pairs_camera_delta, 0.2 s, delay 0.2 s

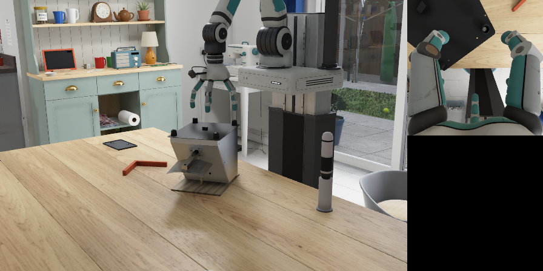R 43 -112 1751, 2 97 24, 35 -23 91, 149, tips 0 -82 147, 78 -25 147, 49 67 147, -49 67 147, -79 -26 147. Base. Camera 571, -2 -97 -24

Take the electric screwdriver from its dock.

position x=+54 y=+6 z=-69 rotation rx=+0.0 ry=-7.1 rz=-2.2 grip=-27 thumb thumb_x=+0 thumb_y=+11 thumb_z=+0 index index_x=-16 index_y=+6 index_z=+0 middle middle_x=-11 middle_y=-14 middle_z=+0 ring ring_x=+10 ring_y=-13 ring_z=+0 little little_x=+17 little_y=+6 little_z=+0 | base forward=+0 left=+0 turn_left=+0.0
